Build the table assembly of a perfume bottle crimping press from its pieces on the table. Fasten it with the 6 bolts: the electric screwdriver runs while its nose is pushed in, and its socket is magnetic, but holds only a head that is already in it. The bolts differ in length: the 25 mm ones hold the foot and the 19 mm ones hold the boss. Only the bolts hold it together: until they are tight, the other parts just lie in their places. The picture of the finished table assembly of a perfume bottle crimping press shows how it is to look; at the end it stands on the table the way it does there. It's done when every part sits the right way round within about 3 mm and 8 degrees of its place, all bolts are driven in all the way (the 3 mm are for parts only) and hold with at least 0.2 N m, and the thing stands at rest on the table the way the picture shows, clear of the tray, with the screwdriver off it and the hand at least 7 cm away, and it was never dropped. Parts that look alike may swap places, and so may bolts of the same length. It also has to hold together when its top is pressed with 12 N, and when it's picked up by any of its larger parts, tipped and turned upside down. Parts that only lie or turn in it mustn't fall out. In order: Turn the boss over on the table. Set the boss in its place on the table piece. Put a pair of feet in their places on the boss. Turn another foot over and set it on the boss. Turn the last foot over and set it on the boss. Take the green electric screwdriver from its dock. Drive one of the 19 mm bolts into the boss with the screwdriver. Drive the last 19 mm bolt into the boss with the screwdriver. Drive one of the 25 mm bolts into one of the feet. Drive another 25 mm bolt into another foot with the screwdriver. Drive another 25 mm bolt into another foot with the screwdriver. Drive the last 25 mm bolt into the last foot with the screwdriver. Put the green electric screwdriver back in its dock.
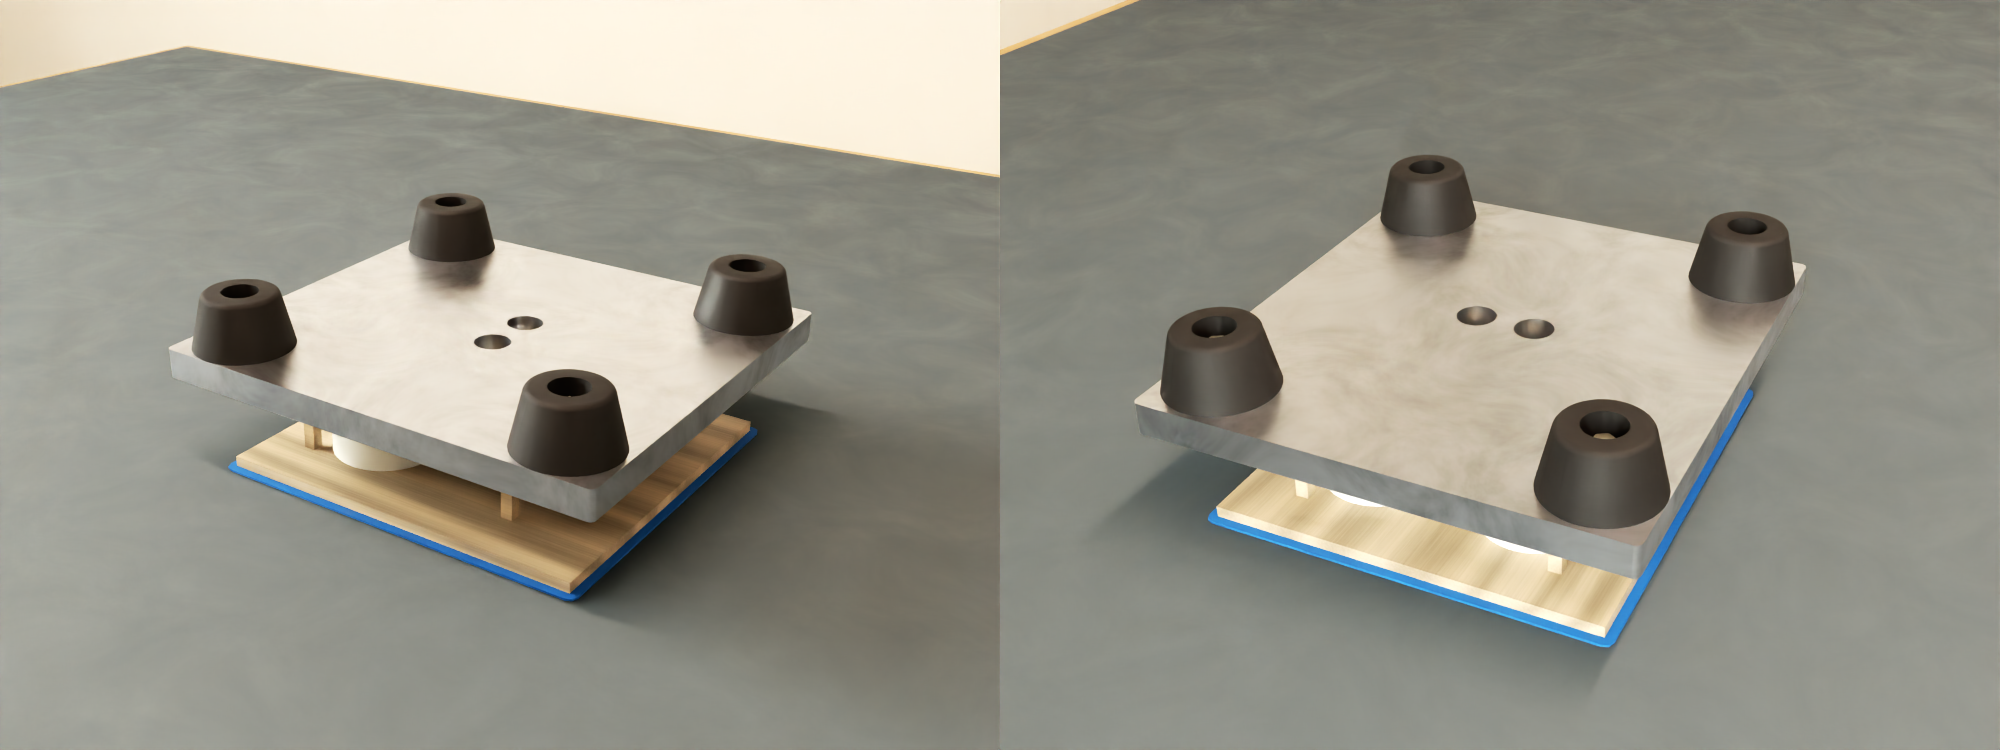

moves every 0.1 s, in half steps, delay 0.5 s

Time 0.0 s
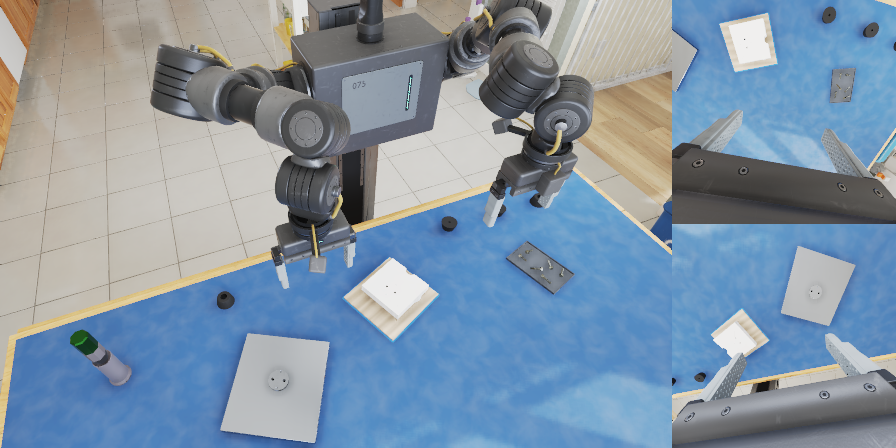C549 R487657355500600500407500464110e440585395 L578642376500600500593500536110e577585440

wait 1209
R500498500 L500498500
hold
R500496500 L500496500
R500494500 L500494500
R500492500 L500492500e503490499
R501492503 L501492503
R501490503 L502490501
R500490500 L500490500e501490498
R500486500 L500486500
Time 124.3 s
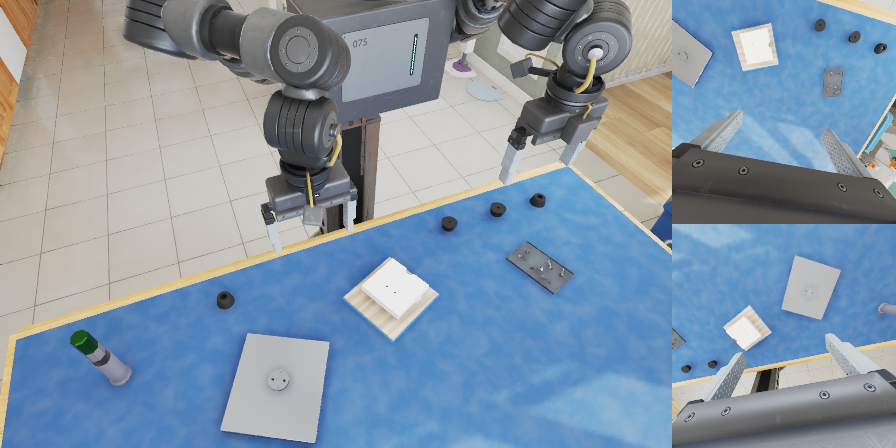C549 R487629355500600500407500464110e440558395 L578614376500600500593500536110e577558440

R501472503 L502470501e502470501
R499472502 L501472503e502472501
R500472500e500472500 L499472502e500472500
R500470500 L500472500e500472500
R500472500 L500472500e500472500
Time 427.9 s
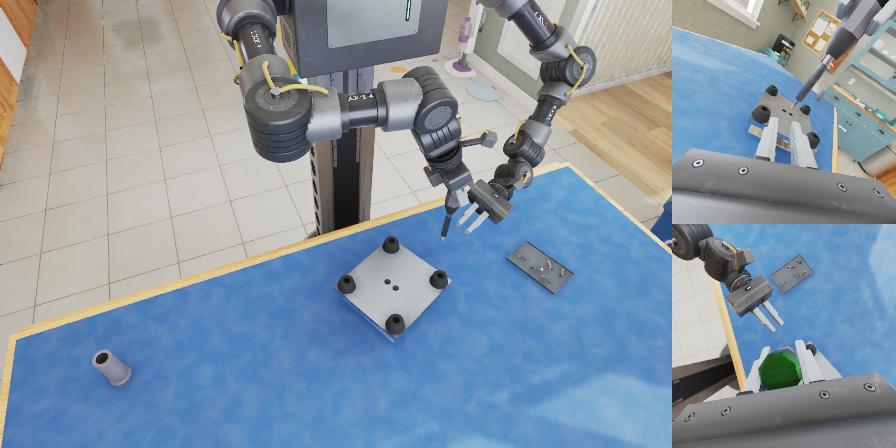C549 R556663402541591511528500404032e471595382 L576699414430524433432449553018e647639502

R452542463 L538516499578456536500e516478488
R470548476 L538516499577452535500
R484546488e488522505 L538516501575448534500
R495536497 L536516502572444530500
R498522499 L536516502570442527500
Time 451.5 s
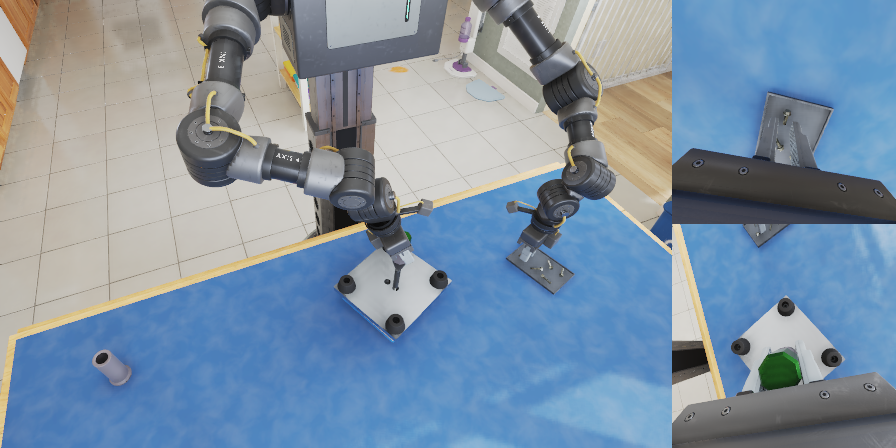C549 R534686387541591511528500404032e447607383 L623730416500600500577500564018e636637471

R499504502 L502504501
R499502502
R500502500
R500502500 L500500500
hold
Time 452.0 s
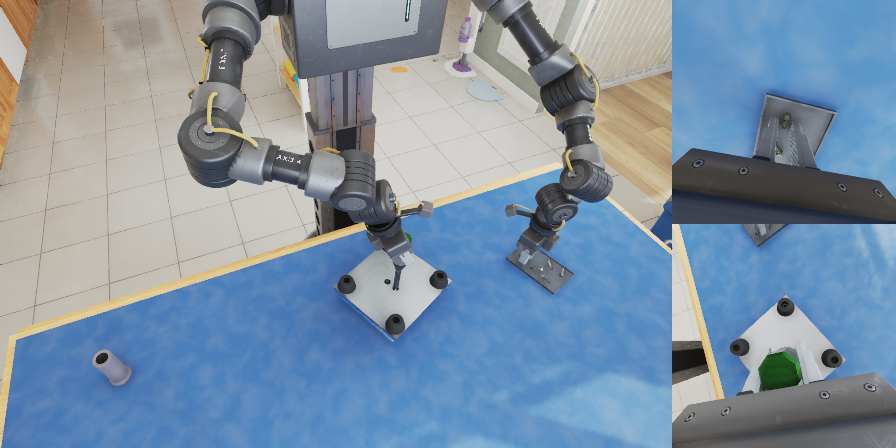C549 R534687387541591512528500404032e447608383 L623733416500600500576500565018e635638470

hold
hold
hold
hold
hold
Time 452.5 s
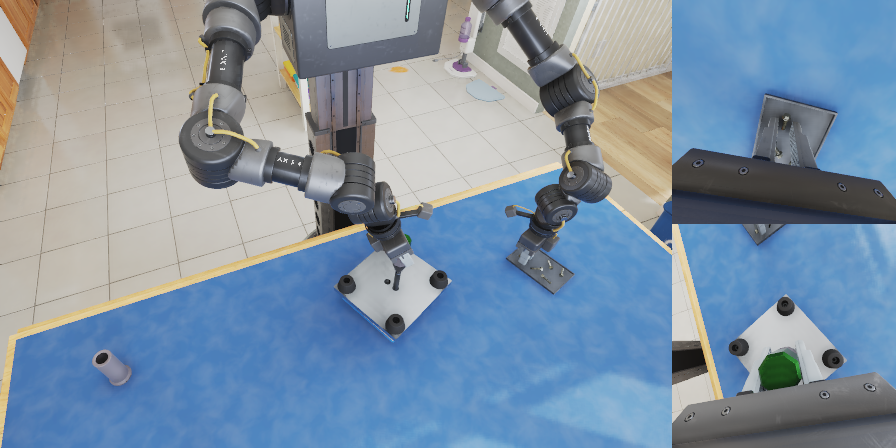C549 R534688387541591512528500404032e447609383 L623733416500600500576500565018e635638470

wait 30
L500500500500500500491
hold
R499500502
R499504502
R502508501
R502510501
R499508502
R497508501 L499498502
R498510499 L496500502
L495500504e503496499
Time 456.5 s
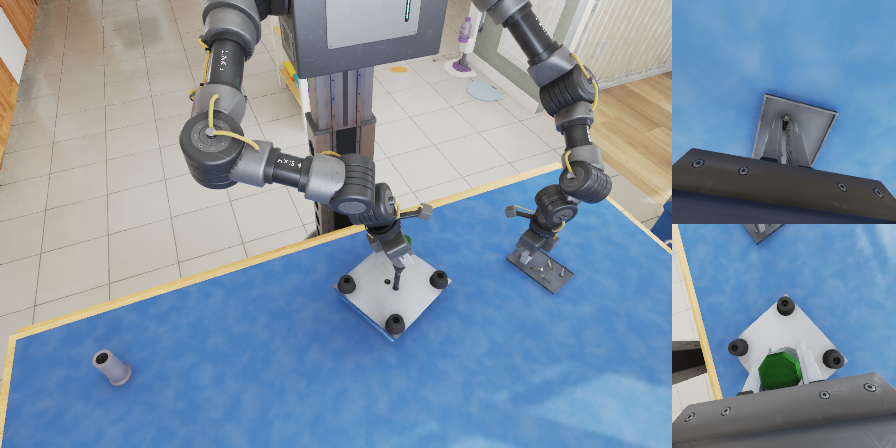C549 R534689387541591511528500404032e447610384 L623733416500600500576500565007e635638470

R500508500 L495502504
R499508502
R498508503 L498502503500500500503
R496508502 L499500502500500500503
L500500500500500500503
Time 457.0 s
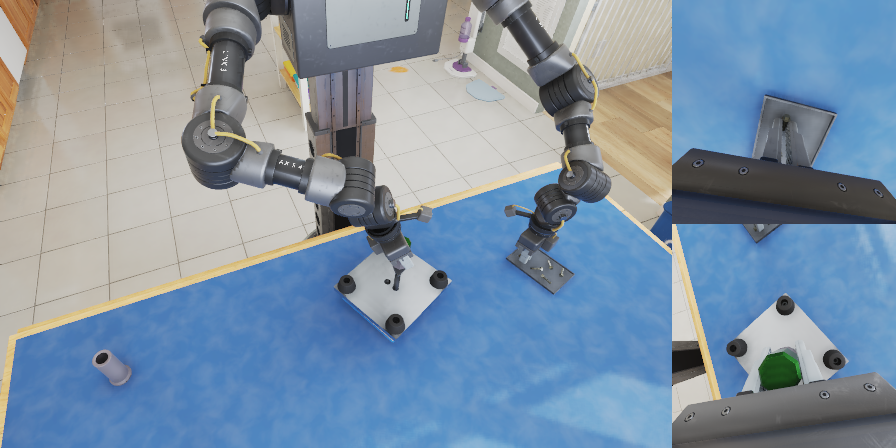C549 R534690387540591512528500404032e448610384 L623733417500600500576500565007e635638470

R498508499 L499500497500500500496
R498508499
R498508499
R500508500
R500508500
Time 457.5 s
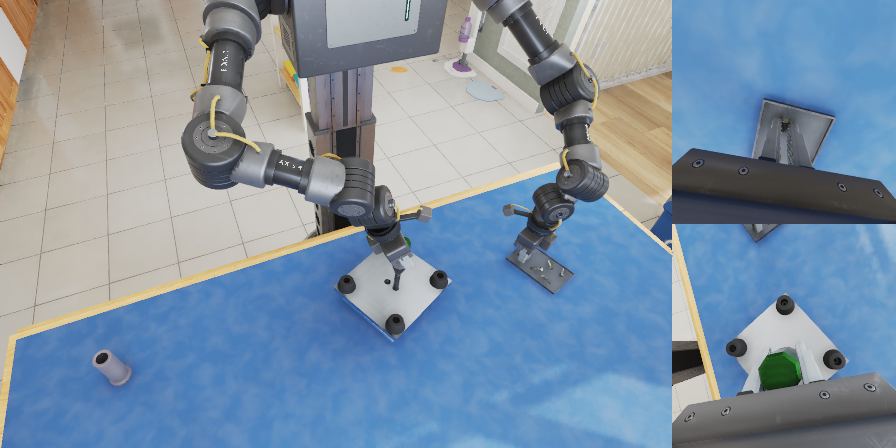C549 R534690387541591511527499404032e447610384 L622733417500600500576500565010e635638471

hold
R500508500
hold
R499508502
R499508502
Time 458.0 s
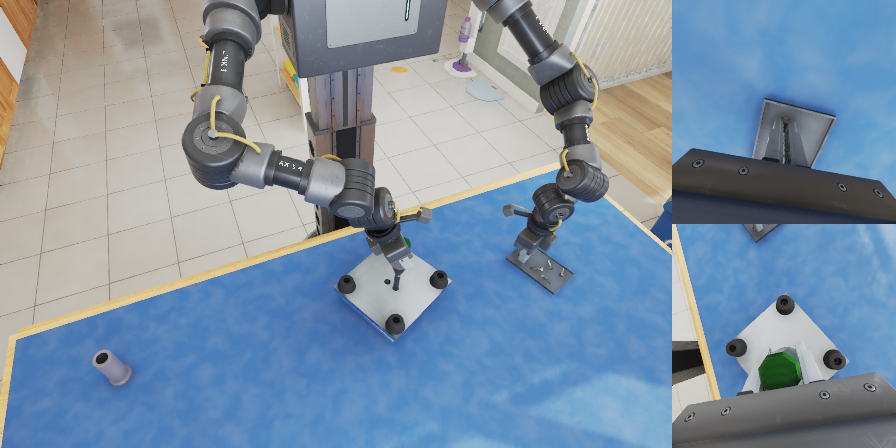C549 R534691387540591512528500404032e448610384 L622733417500600500576500565004e635638471

hold
R499508502
R500508500
R498508499
hold
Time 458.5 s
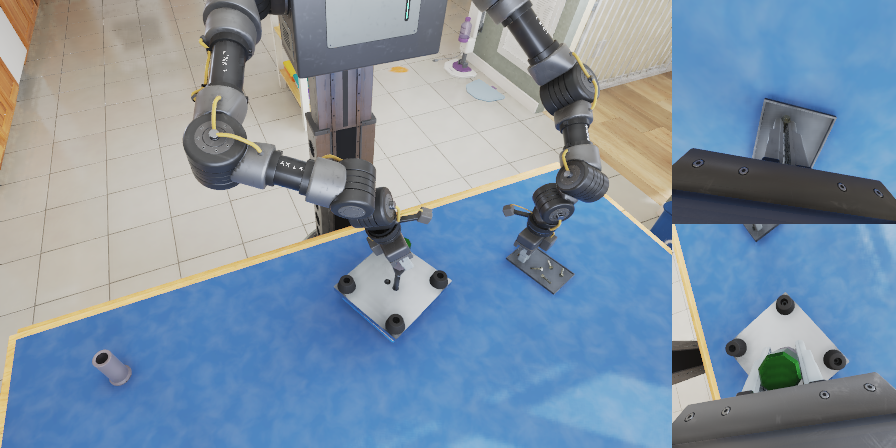C549 R534691387540591511528500404032e448611384 L622733417500600500576500565004e635638471

hold
R500508500
hold
hold
hold
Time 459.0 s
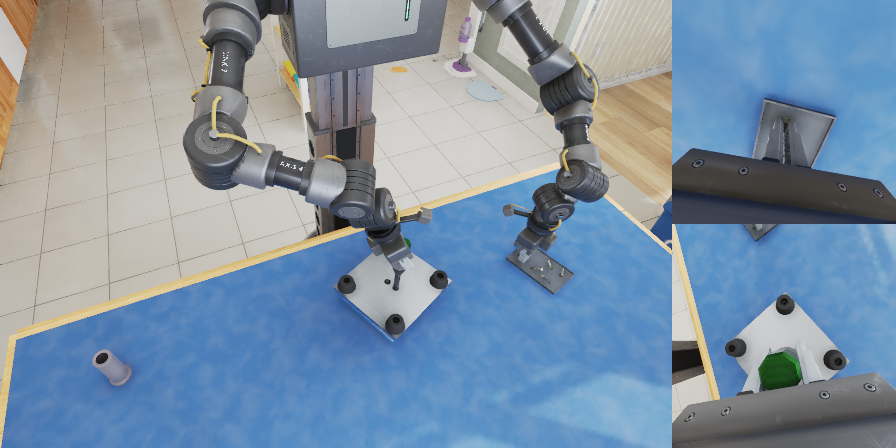C549 R534691387541591512528500404032e448611384 L622733417500600500576500565004e635638471

R499508502
hold
R499508502
hold
hold
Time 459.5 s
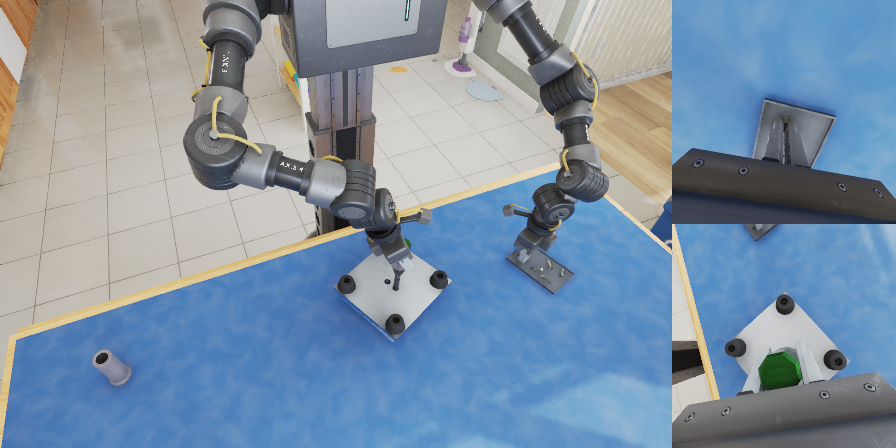C549 R534692387540591512528500404032e448611384 L622733417500600500576500565004e635638471

R497508501
hold
hold
hold
hold
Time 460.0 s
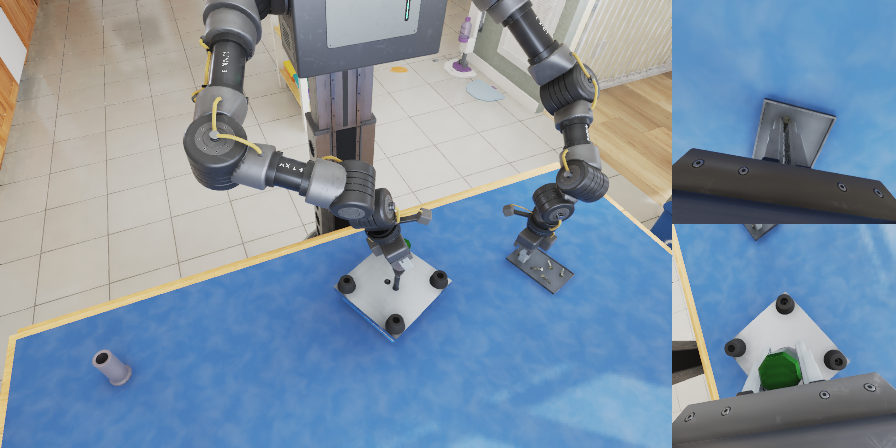C549 R534692387540591511528500404032e448611384 L622733417500600500576500565004e635638471

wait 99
L500498500
R500504500 L502492501
R500500500 L502482501
R499492502 L498468499500502500500
R499482502 L494460499499508502500
R501464503 L489456498495522504500
